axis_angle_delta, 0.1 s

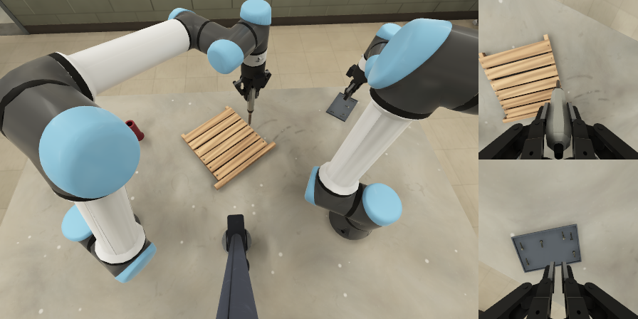R 566 -514 96, 0 5 -100, -63 77 4, 10. L 469 -77 233, 0 -1 -100, 38 -93 1, 27. Camera -97 -3 844, 45 -2 -89, -5 -100 0

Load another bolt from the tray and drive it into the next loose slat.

right position: 1.3 -2.3 -2.4; rotation: -0.51 -0.05 0.86 5.7
left position: 0.0 0.0 0.0; gripper: 1.7
